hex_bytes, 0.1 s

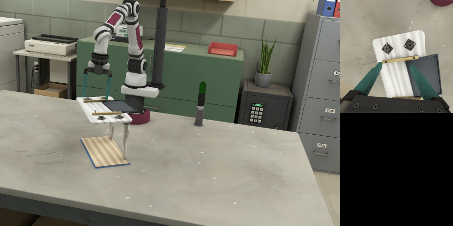R -266 445 1468, -8 100 -1, 99 8 15, 80. Camera 669, 3 32 95, 100 -9 0

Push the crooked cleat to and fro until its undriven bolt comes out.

7FF802825800800800013
